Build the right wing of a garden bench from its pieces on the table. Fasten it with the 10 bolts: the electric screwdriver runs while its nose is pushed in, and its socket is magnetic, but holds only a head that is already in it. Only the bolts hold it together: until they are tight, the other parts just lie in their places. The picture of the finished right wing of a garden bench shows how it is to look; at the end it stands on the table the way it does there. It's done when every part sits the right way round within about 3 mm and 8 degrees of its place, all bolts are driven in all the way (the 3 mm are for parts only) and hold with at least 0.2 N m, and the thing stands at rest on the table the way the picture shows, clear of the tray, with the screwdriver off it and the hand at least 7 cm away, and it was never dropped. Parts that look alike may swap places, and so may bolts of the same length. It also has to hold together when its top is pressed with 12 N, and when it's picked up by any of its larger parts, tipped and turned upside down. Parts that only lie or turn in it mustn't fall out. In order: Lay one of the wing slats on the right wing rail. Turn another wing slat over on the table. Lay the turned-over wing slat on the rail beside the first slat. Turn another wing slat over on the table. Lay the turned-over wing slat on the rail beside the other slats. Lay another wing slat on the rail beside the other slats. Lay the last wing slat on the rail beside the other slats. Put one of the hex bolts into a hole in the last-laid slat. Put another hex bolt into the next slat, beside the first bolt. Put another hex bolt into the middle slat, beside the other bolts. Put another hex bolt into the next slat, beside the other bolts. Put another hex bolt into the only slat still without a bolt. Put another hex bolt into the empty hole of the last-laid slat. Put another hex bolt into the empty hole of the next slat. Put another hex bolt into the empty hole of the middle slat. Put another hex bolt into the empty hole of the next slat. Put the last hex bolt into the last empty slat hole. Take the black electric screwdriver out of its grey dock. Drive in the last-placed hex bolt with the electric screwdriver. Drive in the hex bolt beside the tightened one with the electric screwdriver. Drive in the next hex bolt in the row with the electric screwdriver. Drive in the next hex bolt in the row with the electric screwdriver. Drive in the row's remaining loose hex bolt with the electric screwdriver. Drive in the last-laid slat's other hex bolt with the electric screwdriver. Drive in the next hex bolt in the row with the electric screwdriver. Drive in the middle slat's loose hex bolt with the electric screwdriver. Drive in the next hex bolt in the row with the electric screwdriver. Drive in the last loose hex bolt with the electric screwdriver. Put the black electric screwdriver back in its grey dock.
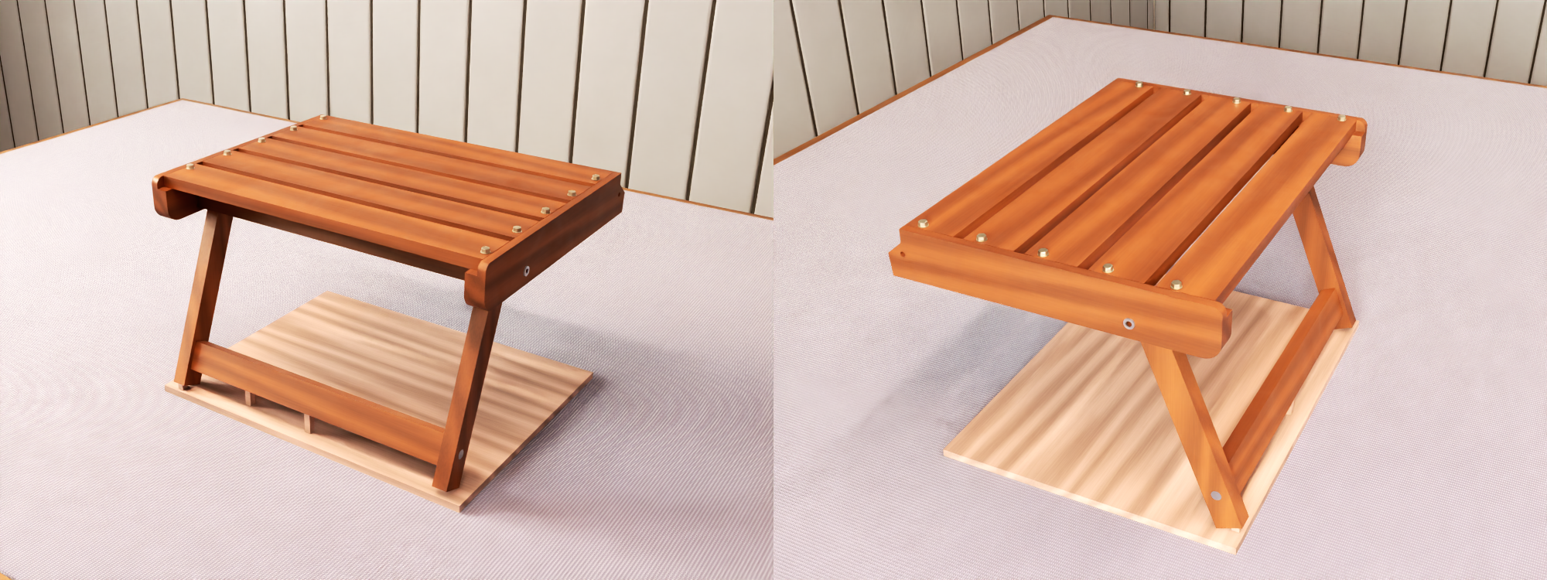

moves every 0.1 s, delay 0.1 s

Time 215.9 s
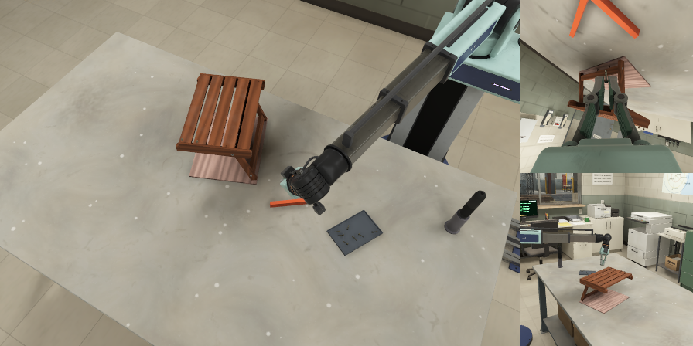C557 R515752406481579559426528439006e546705391

R446473523516509516500
R445475524516508516500
R445476523516507517500
R445478524516507518500
R444480526515506518500
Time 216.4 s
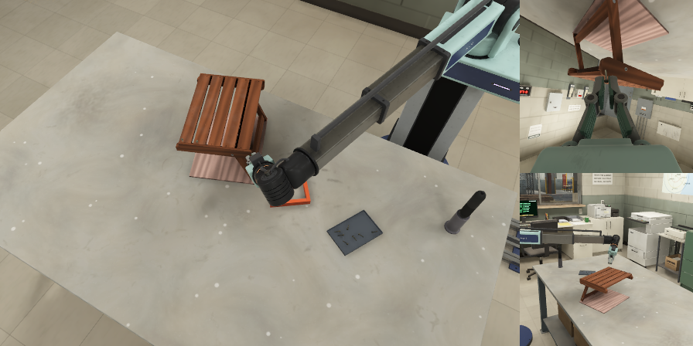C557 R490740417474556579413521456006e526706388

R444483527515505518500
R447487527514504517500
R454495523513503516500
R463503519511502513500
R475510513507501509500
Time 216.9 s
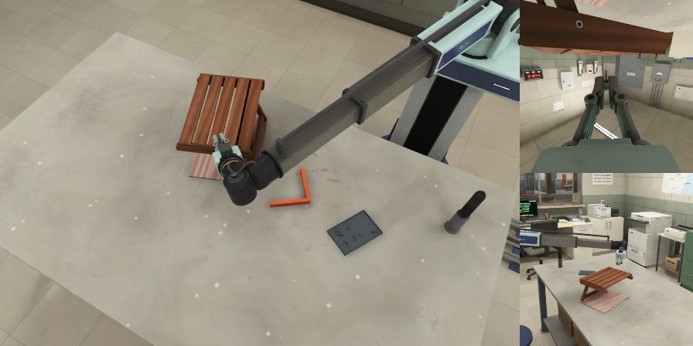C557 R467735429469530590406505466006e506714392

R487513507504501505500
R496510502
R500506500
hold
hold
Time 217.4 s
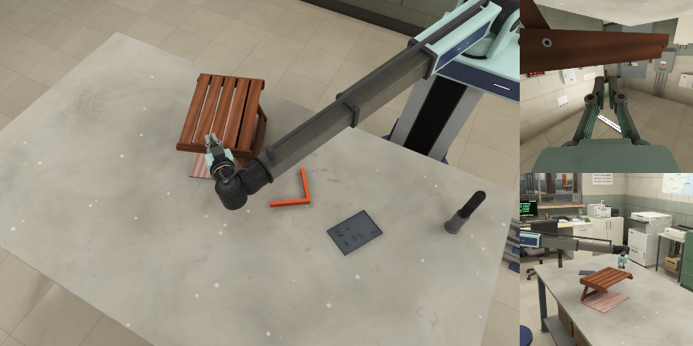C557 R462739431469523592405501468006e500722393

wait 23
R500502500
R500504500
R500506500
R500505500
R500504500
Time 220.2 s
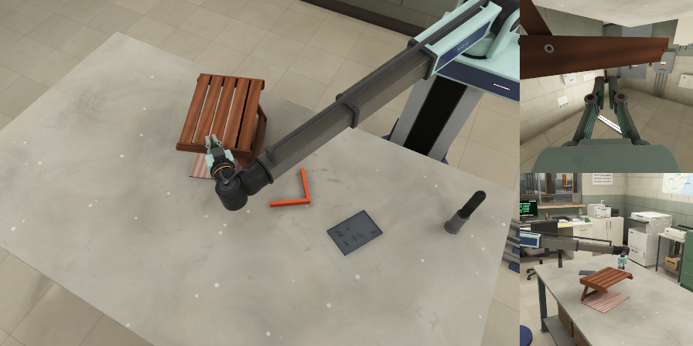C557 R462740431469523592405501468006e500723393

hold
R499502500
R500502500
R500502500
R500502500
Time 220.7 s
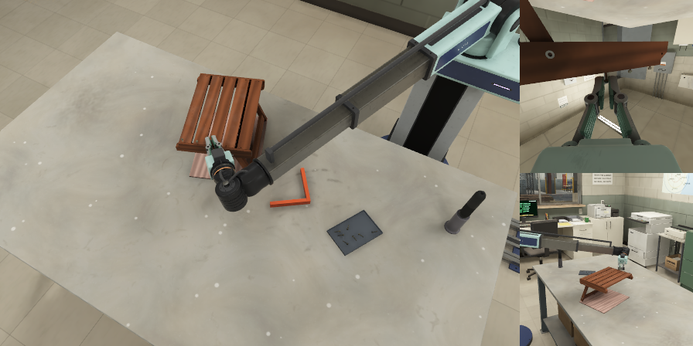C557 R462741431469523592405501468006e500724393

R500503500
R500504500
hold
hold
hold
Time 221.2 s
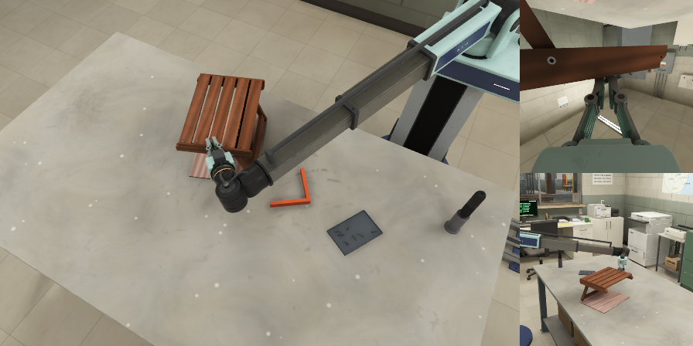C557 R462743431469523592405501468006e500726393

hold
hold
hold
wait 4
R500501500500500500514
R500501501500500500506
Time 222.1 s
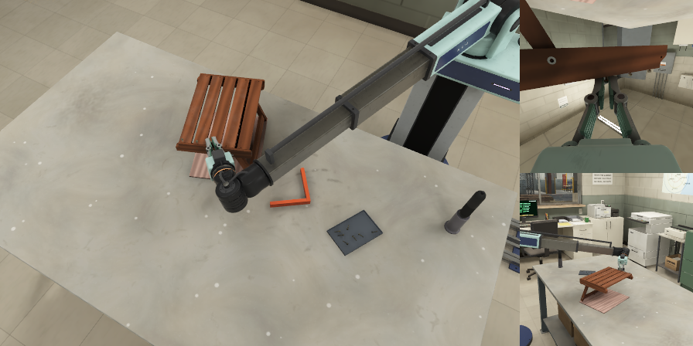C557 R462743431469523592405501468006e500726393

hold
hold
hold
hold
hold
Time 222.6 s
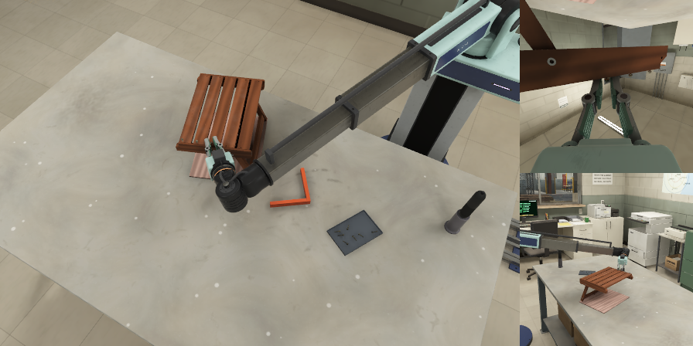C557 R462743432469523592405501468012e500726393

hold
hold
hold
hold
hold
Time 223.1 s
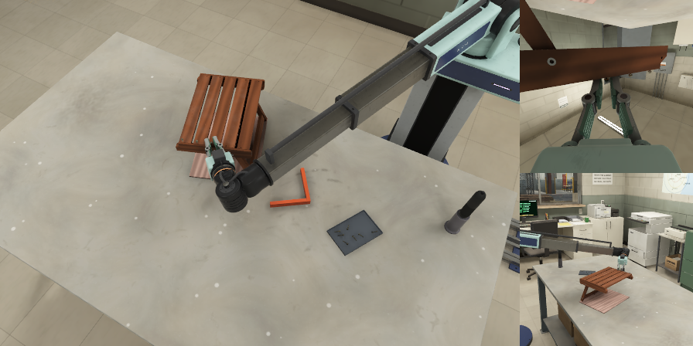C557 R462743432469523592405501468012e500726393

hold
hold
hold
hold
hold
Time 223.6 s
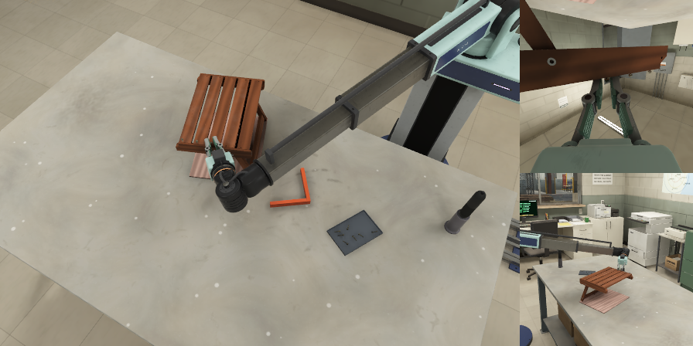C557 R462743432469523592405501468012e500726393

hold
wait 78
R500495499
R500487499499500500500
R506482496496501504500
R516483491490503510500
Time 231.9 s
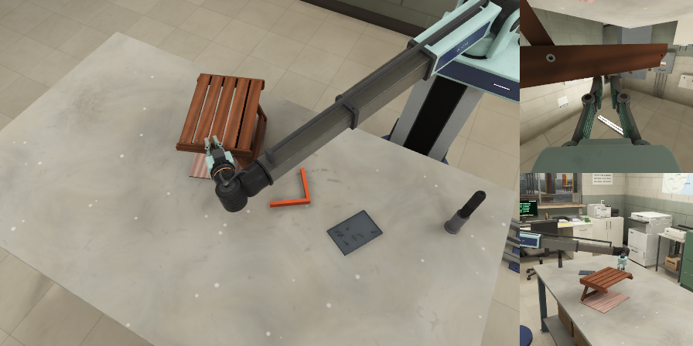C557 R462741431469523592405501468012e500724393

R528491484483506516500
R536499479478508520500
R540506476476511523500
R542511474475512523500
R542514474475514522500
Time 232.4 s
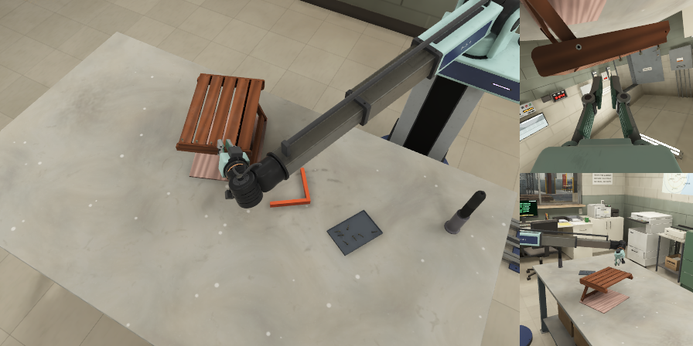C557 R474738424470539587406471480012e511713390

R544516474475515521500
R545518475476517521500
R545519474476518520500
R545520474477519518500
R544520474477520517500
